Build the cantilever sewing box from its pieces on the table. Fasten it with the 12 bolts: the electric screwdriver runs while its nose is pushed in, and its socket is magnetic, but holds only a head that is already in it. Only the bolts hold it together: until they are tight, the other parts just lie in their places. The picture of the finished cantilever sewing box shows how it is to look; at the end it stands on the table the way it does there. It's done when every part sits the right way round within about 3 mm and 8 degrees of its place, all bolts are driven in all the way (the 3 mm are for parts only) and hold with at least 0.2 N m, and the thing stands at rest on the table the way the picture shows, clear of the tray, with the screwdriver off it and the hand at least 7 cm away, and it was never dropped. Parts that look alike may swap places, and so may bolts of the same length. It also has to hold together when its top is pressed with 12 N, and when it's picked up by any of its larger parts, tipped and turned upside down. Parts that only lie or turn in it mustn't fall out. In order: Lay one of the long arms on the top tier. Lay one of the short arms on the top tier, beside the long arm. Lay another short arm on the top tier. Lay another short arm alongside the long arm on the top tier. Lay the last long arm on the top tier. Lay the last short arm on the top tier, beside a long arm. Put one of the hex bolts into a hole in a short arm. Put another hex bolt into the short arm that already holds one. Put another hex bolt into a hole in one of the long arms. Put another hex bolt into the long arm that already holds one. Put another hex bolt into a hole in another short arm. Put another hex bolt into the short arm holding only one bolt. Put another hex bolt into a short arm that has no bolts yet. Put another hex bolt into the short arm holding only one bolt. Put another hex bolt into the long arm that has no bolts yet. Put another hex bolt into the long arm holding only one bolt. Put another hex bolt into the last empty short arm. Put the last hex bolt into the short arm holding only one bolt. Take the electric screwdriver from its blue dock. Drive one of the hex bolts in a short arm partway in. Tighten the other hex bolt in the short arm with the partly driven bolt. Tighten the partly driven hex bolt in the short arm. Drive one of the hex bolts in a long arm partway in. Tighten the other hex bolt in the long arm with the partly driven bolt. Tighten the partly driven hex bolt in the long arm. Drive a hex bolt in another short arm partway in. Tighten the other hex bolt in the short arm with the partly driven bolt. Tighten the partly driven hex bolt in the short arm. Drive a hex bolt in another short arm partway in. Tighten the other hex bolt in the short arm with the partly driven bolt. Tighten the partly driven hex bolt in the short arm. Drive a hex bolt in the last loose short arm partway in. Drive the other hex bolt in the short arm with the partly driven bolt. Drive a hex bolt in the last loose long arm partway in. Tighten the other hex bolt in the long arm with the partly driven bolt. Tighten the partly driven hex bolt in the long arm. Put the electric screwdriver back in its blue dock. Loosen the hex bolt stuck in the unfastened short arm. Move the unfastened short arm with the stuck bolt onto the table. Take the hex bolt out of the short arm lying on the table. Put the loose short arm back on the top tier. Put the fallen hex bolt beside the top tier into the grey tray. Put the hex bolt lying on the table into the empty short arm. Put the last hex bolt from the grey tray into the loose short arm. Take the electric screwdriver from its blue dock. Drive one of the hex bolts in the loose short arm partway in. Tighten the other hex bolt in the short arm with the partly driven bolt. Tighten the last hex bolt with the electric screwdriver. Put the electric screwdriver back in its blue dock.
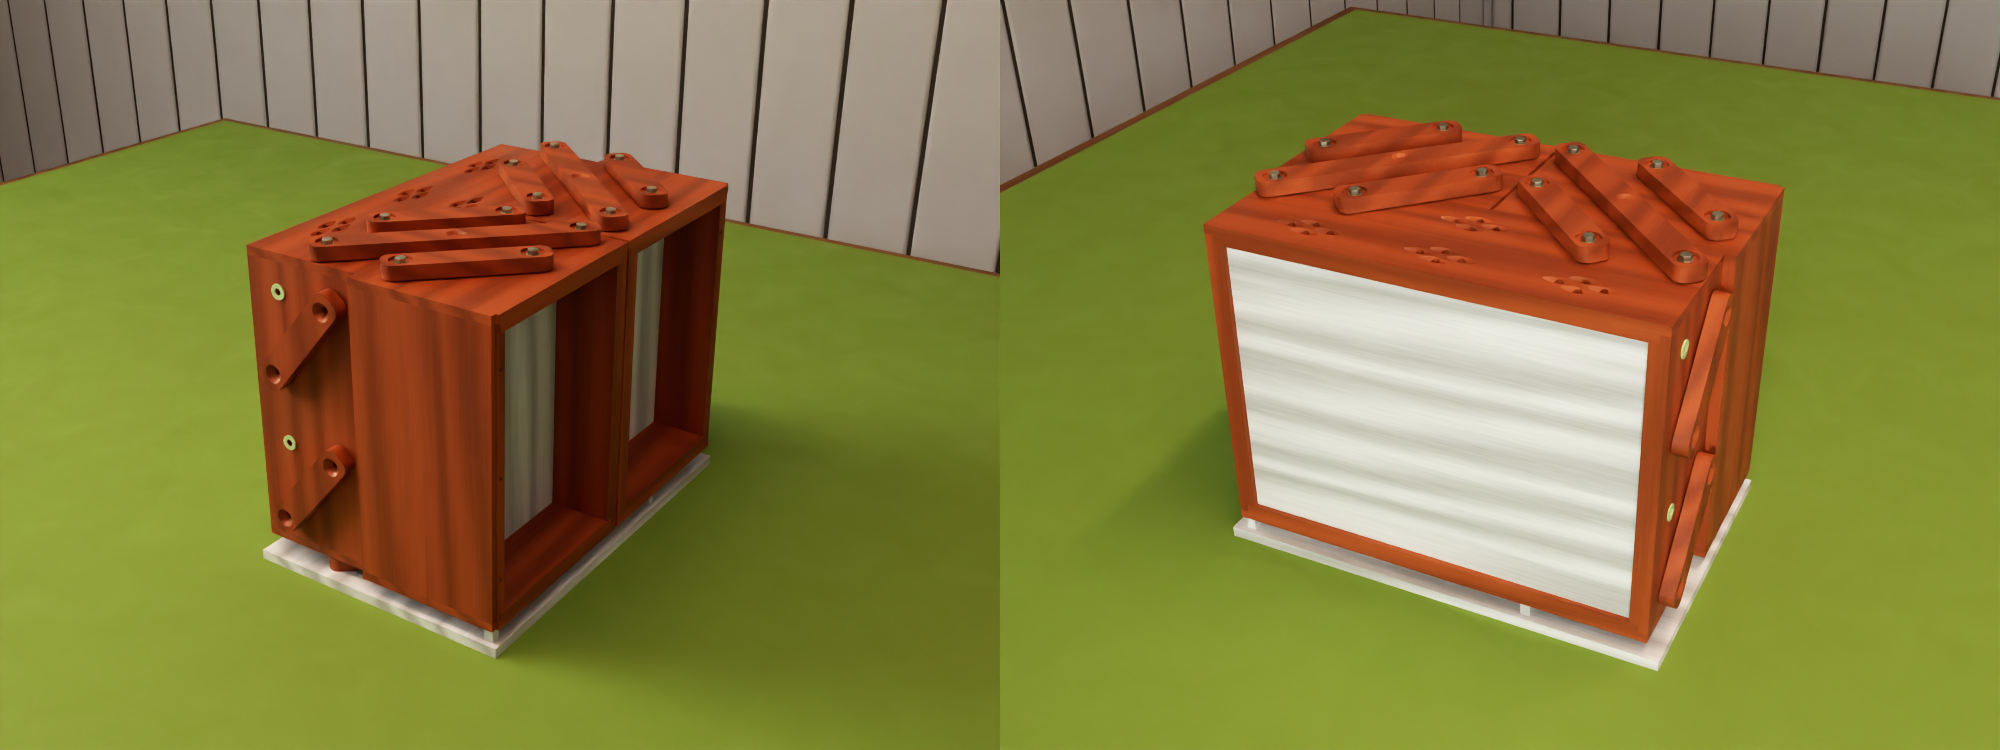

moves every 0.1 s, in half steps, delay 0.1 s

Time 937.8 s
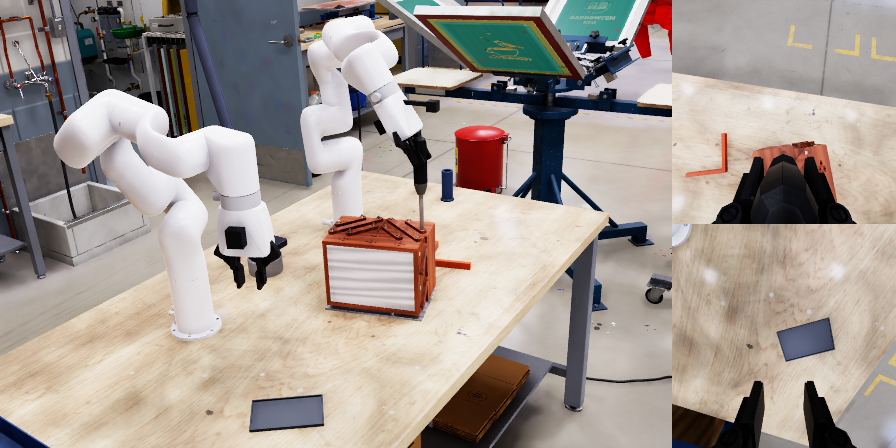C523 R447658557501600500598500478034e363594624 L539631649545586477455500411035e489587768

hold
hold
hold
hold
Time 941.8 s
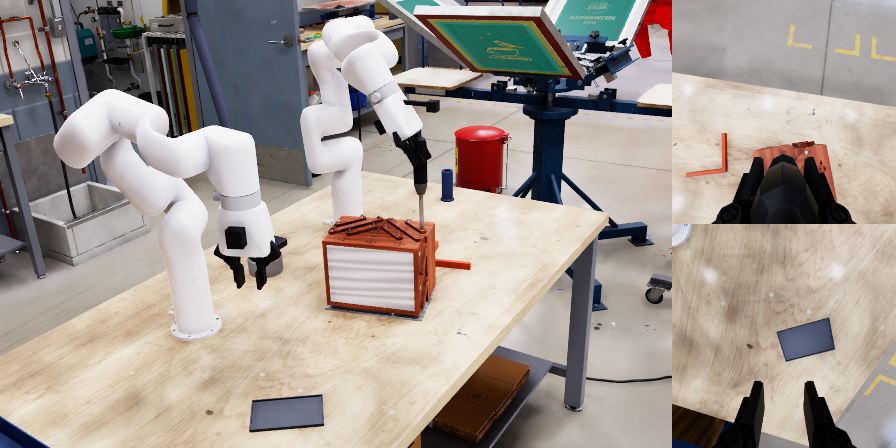C523 R447658557501600500598500478034e363594624 L539631649545586477455500411035e489587767

hold
L502502500
hold
hold
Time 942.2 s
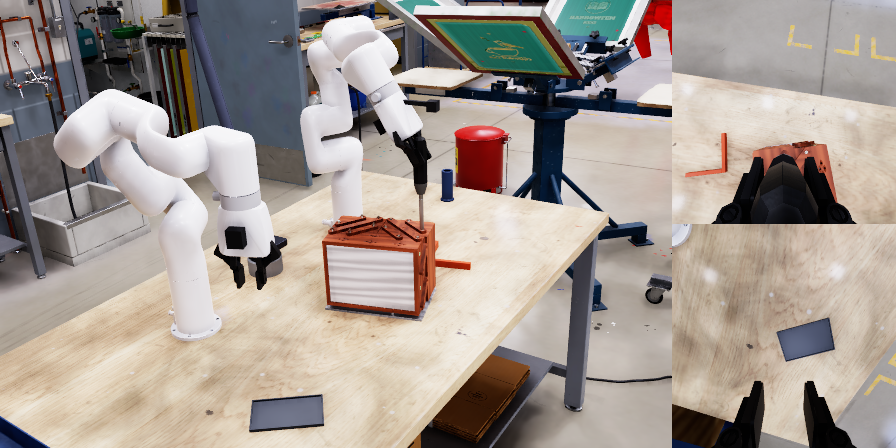C523 R447658557501600500598500478034e363594624 L539631649545586477455500411035e489587768

hold
hold
hold
L500500498
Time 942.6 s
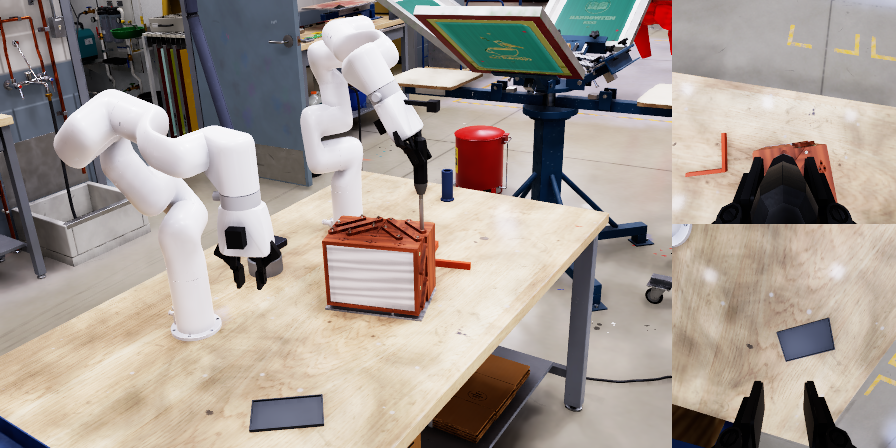C523 R447658557501600500598500478034e363594624 L539631649545586477455500411035e489587768

hold
hold
hold
hold
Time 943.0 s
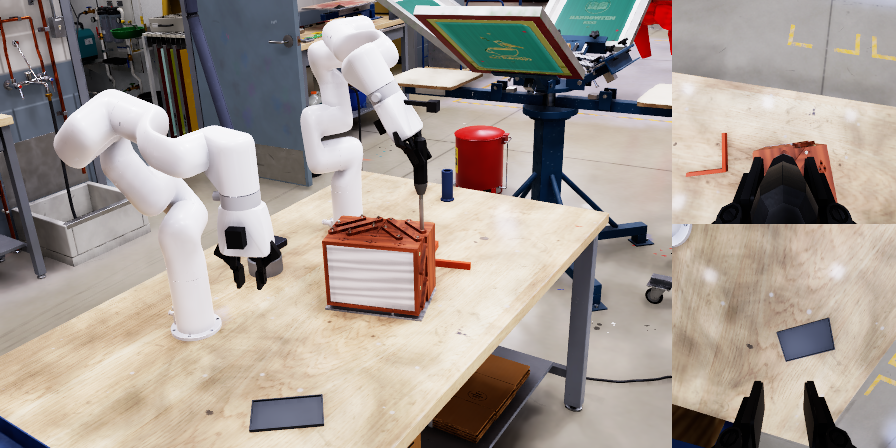C523 R447658557501600500598500478034e363594624 L539631649545586478455500411035e489586767

hold
hold
hold
hold
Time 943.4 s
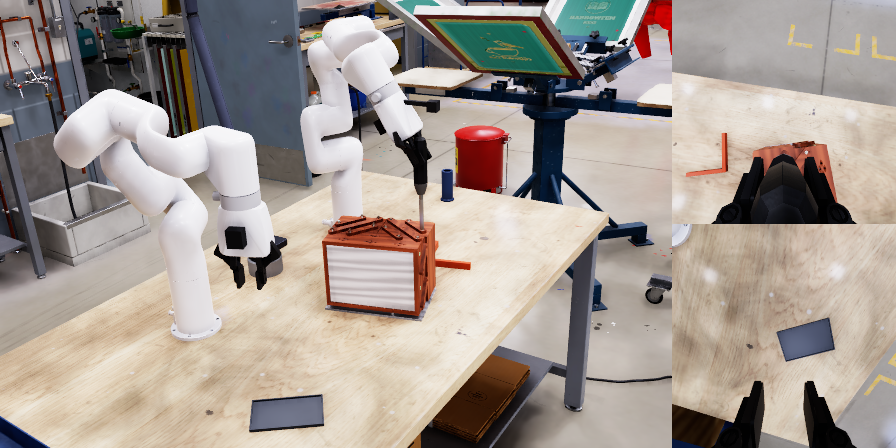C523 R447658557501600500598500478034e363594624 L539631649545586478455500411035e489586767

hold
hold
hold
hold
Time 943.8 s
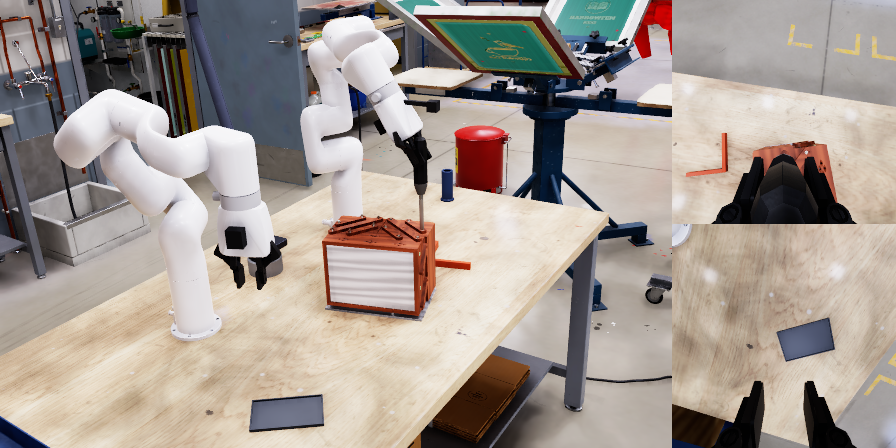C523 R447658557501600500598500478034e363594624 L539631649545586478455500411035e489586767

hold
hold
hold
hold
hold
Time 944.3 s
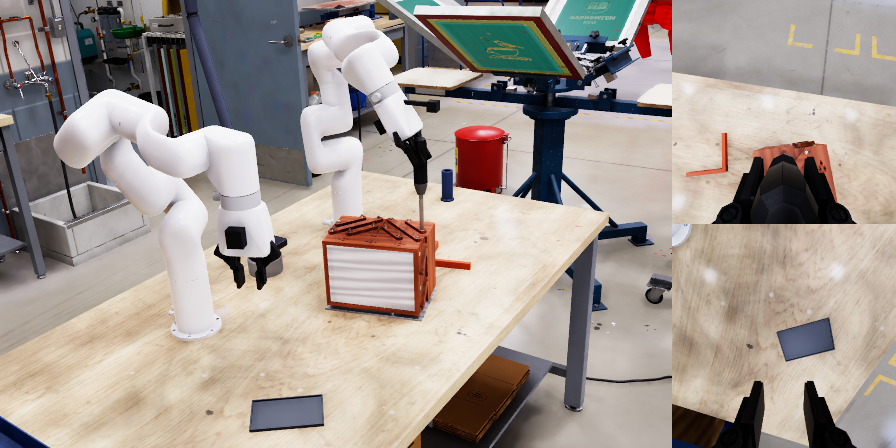C523 R447658557501600500598500478034e363594624 L539631649545586478455500411035e489586767

hold
hold
hold
hold
hold
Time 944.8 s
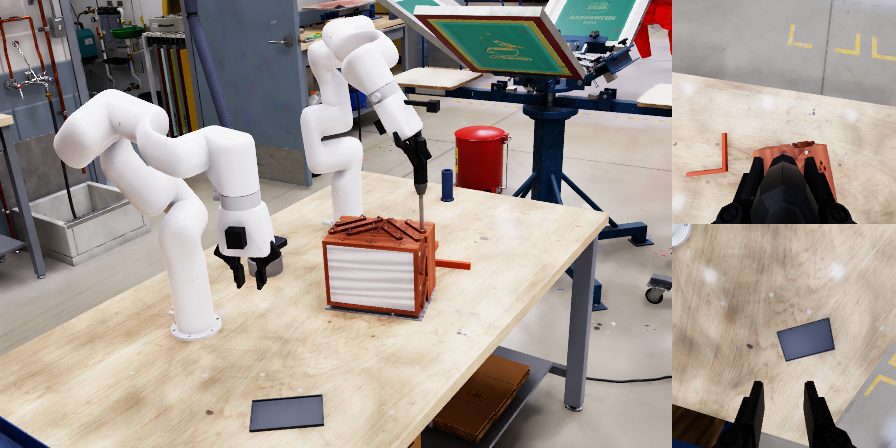C523 R447658557501600500598500478034e363594624 L539631649545586478455500411035e489586767

hold
hold
hold
hold
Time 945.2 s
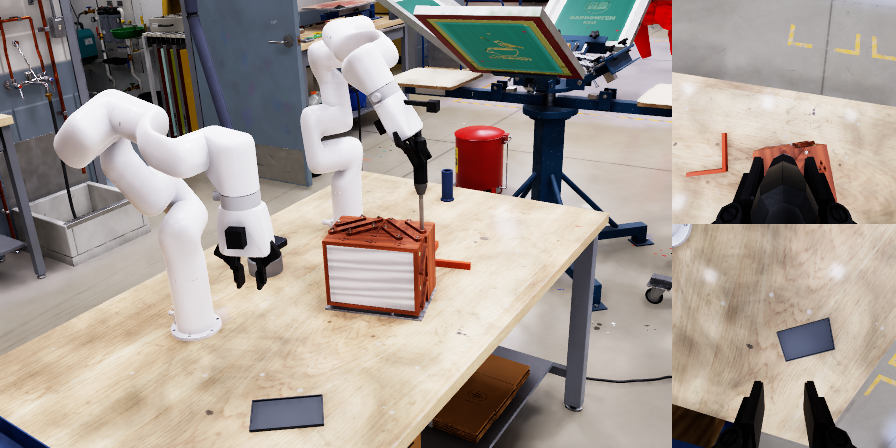C523 R447658557501600500598500478034e363594624 L539631649545586478455500411035e489586767

hold
hold
hold
hold
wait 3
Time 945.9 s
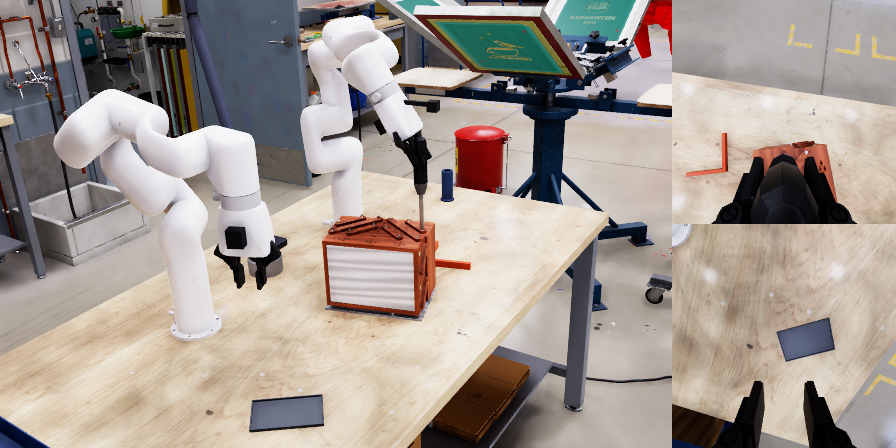C523 R447658557501600500598500478034e363594624 L539631649545586478455500411035e489586767

hold
hold
hold
hold
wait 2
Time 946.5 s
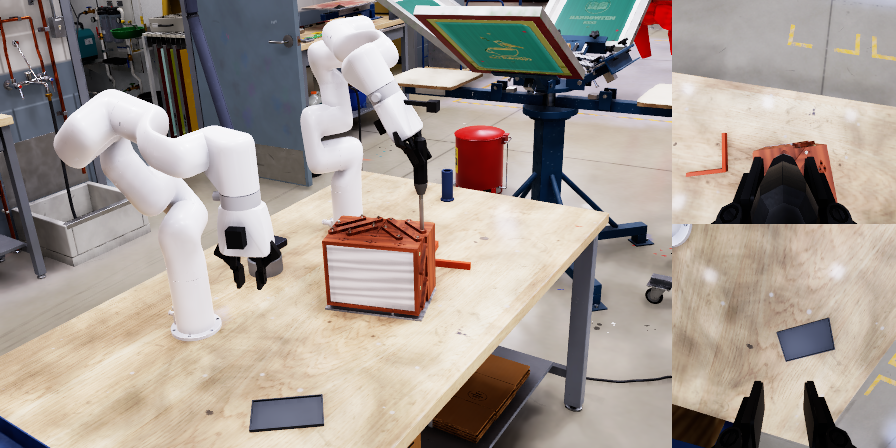C523 R447658557501600500598500478034e363594624 L539631649545586478455500411035e489586767

hold
hold
hold
hold
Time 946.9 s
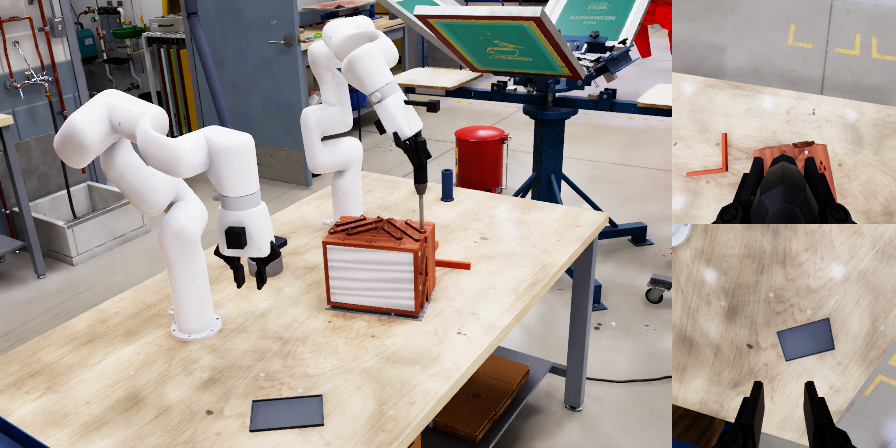C523 R447658557501600500598500478034e363594624 L539631649545586478455500411035e489586767

hold
hold
hold
hold
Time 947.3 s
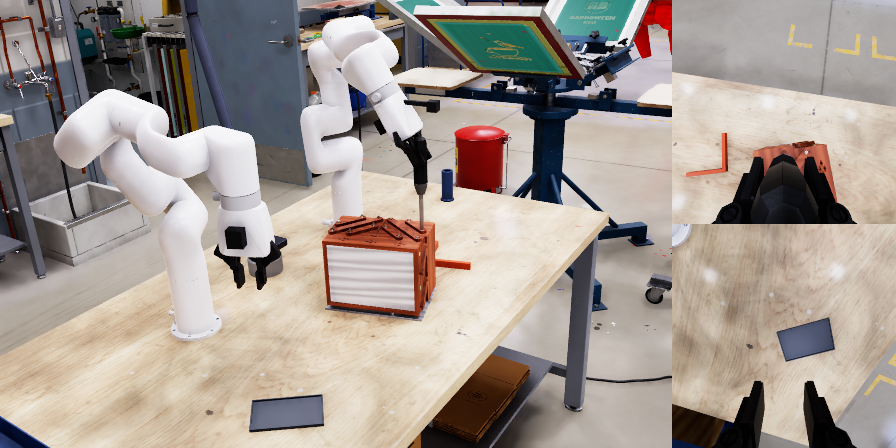C523 R447658557501600500598500478034e363594624 L539631649545586478455500411035e489586767

hold
hold
hold
hold
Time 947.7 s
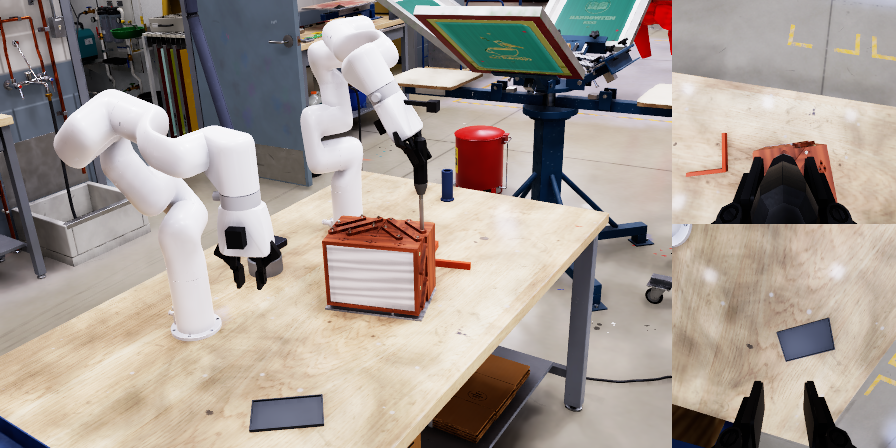C523 R447658557501600500598500478034e363594624 L539631649545586478455500411035e489586767

L500492502
L500484502
L500474502
L500468498
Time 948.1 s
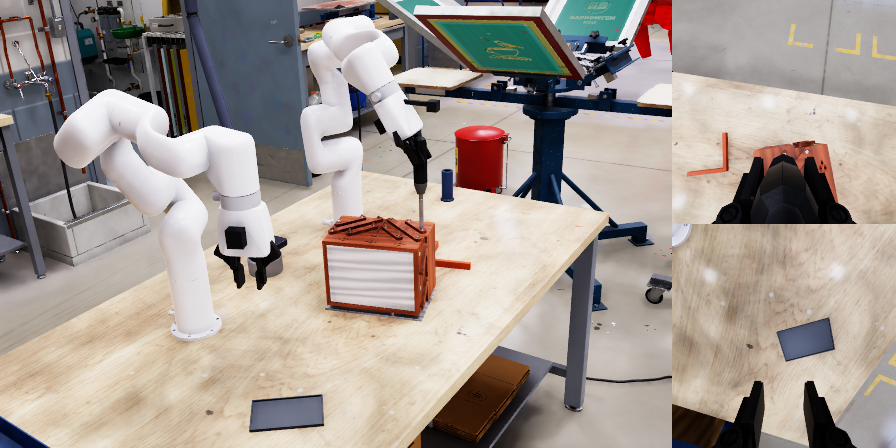C523 R447658557501600500598500478034e363594624 L539630650545587478455501411035e489586767

L504468496
L505474493
L506484495
hold
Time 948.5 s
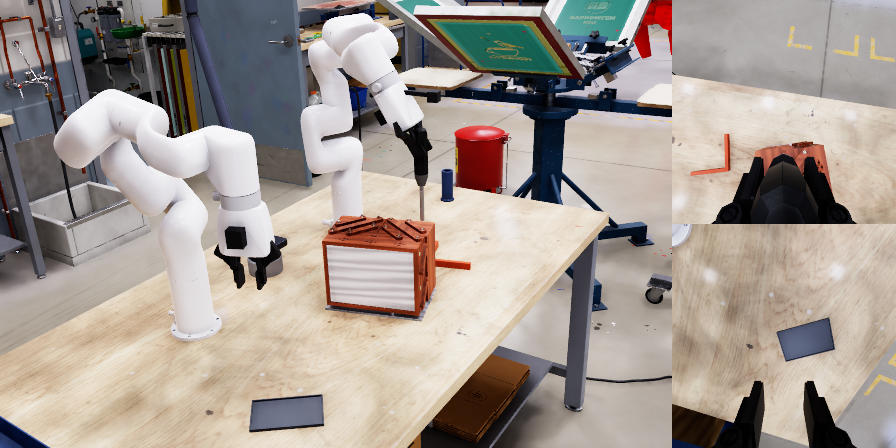C523 R447658557500600500598500478034e363594624 L540625649545587478455500411035e489586766

hold
hold
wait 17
L500500500
L498508500
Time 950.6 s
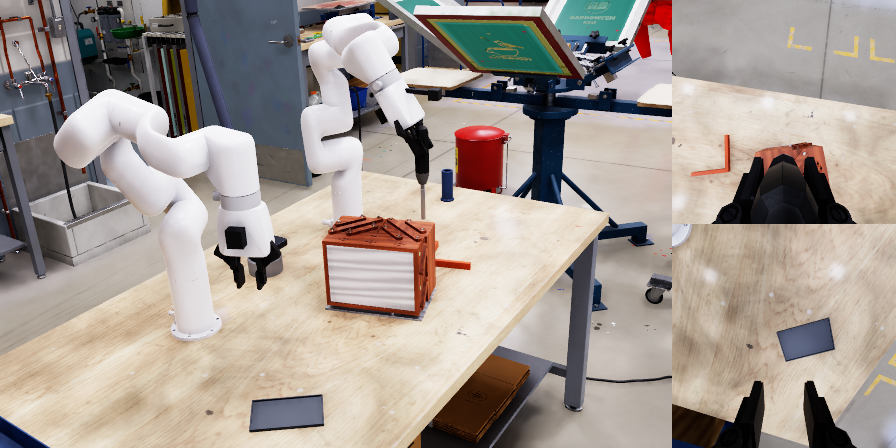C523 R447658557501600500598500478034e363594624 L540624648545586477455500411035e490586766

L496516502
L494520503
L496518500
L498516500
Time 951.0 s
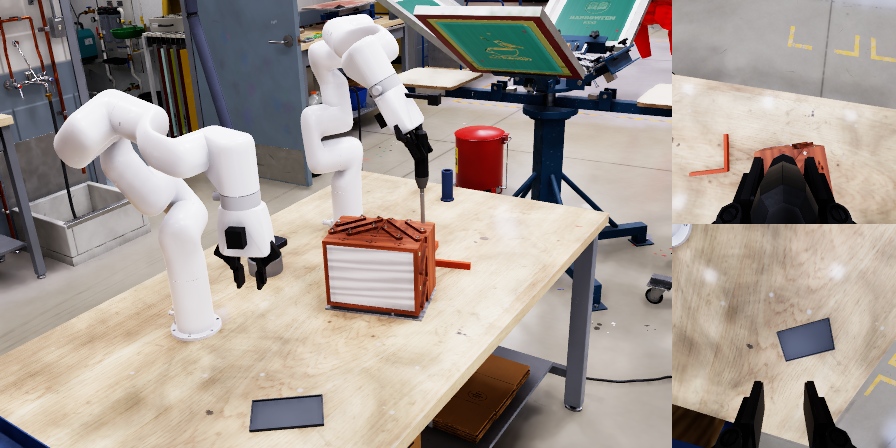C523 R447658557501600500598500478034e363594624 L540627649545586477455500411035e489586767

L500514500
L500508502
L500506502
L500504500
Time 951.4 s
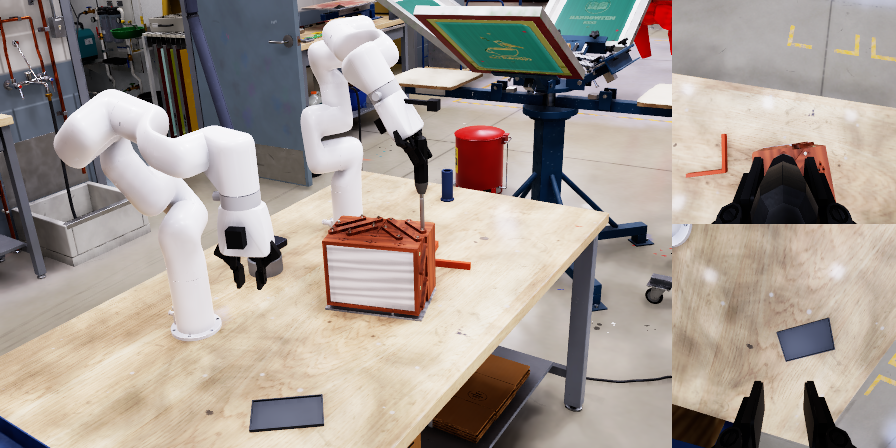C523 R447658557501600500598500478034e363594624 L539630649545586478455500411035e489586767

L498502500
L498504500
L500504500
L500504500
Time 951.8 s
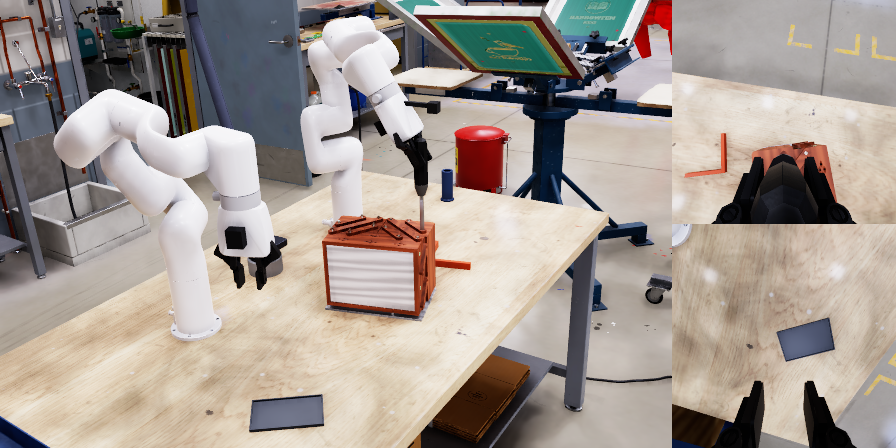C523 R447658557501600500598500478034e363594624 L539631649545586477455500411035e489586767

L500504500
L500506500
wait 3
L500504500
hold
hold
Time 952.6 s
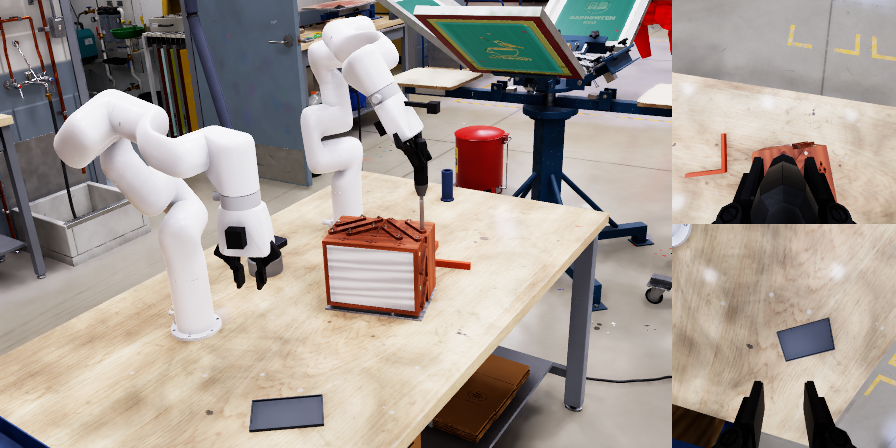C523 R447658557501600500598500478034e363594624 L539632649545586478455500411035e489586767

hold
L500502500
hold
hold
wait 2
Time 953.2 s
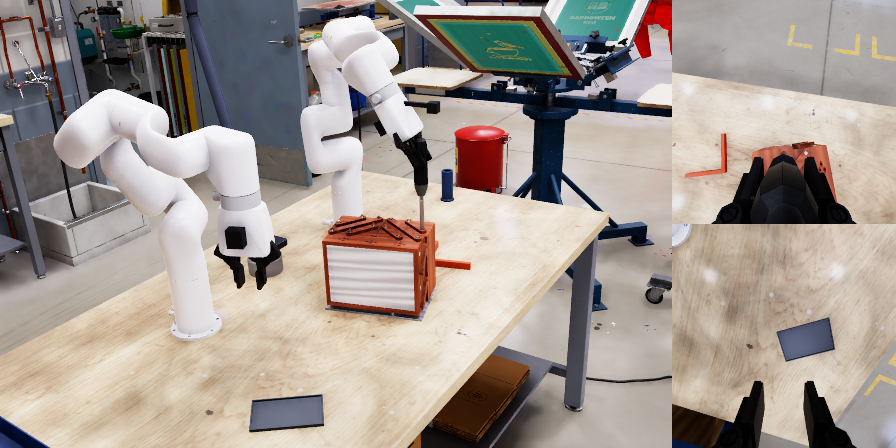C523 R447658557501600500598500478034e363594624 L539631649545586477455500411035e489586767

hold
hold
hold
hold
hold
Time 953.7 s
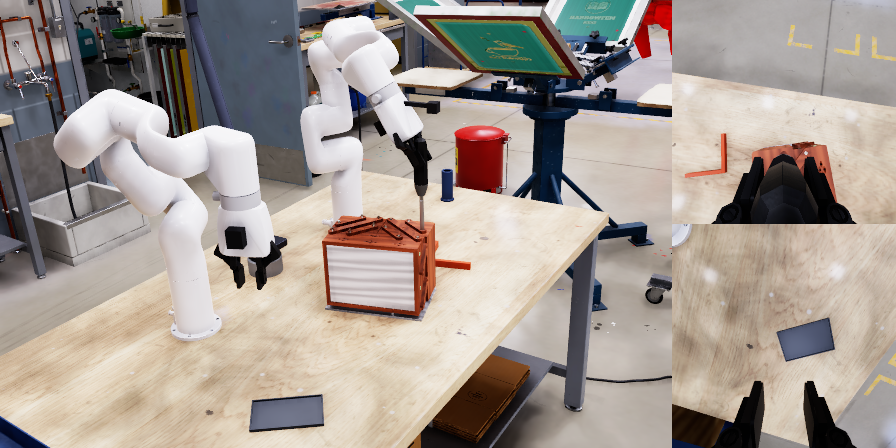C523 R447658557501600500598500478034e363594624 L539631649545586477455500411035e489586767

hold
L500500500
hold
hold
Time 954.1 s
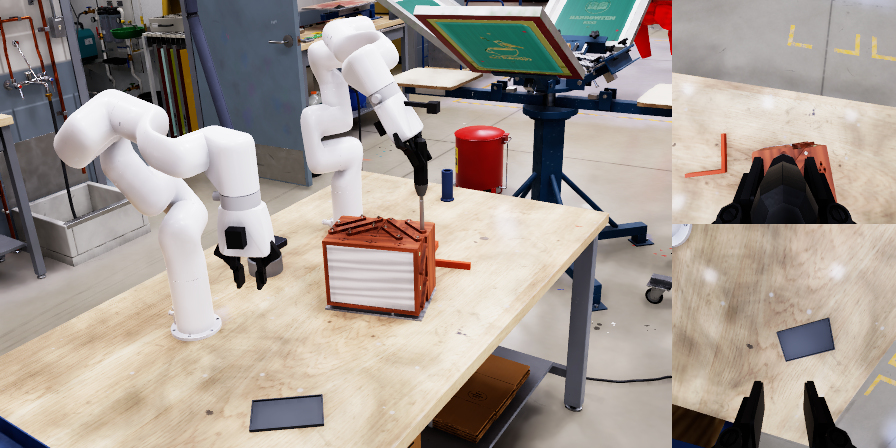C523 R447658557501600500598500478034e363594624 L539631649545586477455500411035e489586767

hold
hold
hold
hold
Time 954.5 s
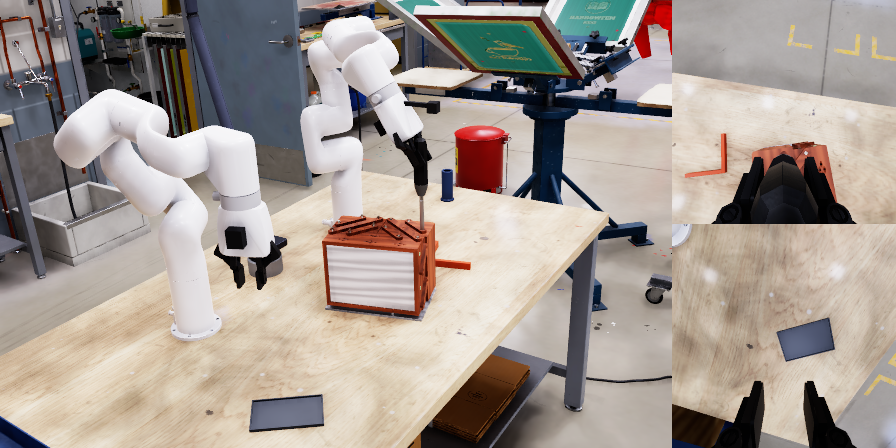C523 R447658557501600500598500478034e363594624 L539631649545586477455500411035e489586767

hold
hold
hold
hold
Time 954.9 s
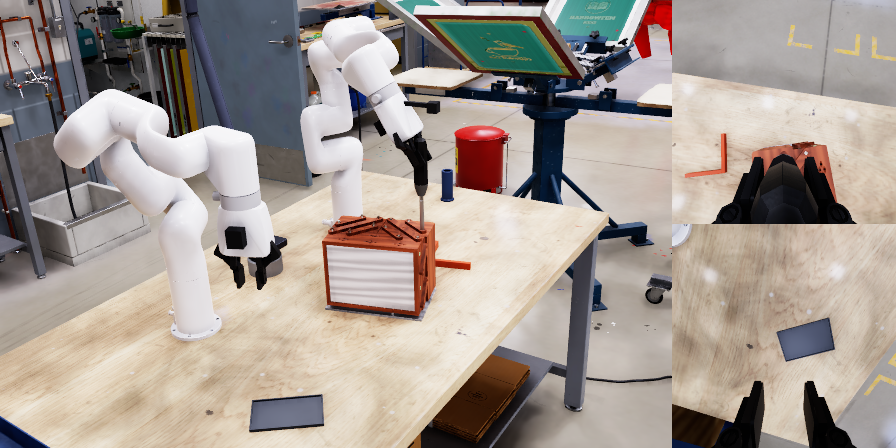C523 R447658557501600500598500478034e363594624 L539631649545586477455500411035e489586767

hold
hold
hold
hold
